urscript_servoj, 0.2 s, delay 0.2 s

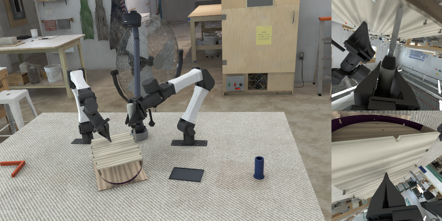R joints 35 -10 118 39 69 1, 284 -67 129, 21 59 -78, -68 66 31, 0. L joints 46 -34 134 7 90 0, 299 50 228, 66 -69 -29, 72 69 0, 29. Camera 1657 535 852, -91 -20 -37, -18 98 -8
servoj([0.6097, -0.1708, 2.0536, 0.6790, 1.1990, 0.0179]) # right
rq_move(255) # right
servoj([0.8101, -0.5895, 2.3358, 0.1180, 1.5741, -0.0037]) # left
rq_move(155) # left

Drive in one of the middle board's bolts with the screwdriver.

rq_move(189) # left
